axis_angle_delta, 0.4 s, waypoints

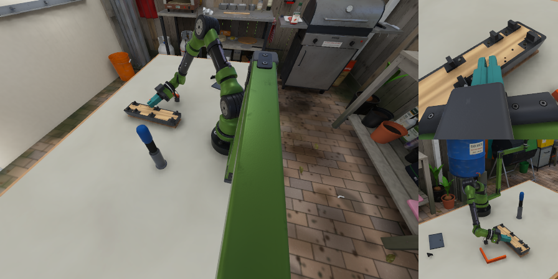R 449 -108 61, 55 76 -34, 81 -58 0, 5. Camera -3 427 540, 14 -60 -78, -97 -23 0

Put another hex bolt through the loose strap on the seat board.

position: -0.8 0.5 1.8; rotation: -0.30 0.94 -0.18 5.9; gripper: 0.0
